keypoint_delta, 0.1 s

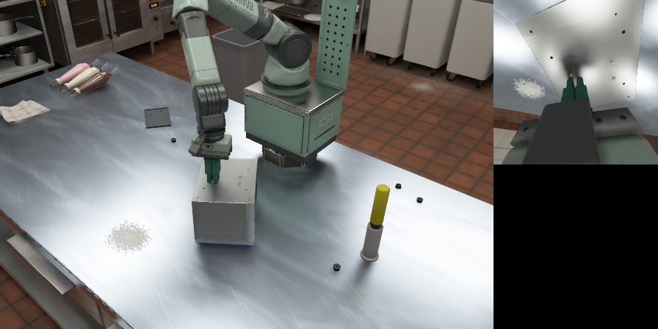R -88 727 1000, 0 100 -3, 98 0 -20, 6. Camera 892, 0 57 82, 100 0 0

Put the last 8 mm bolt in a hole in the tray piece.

R507502497506501509487501496
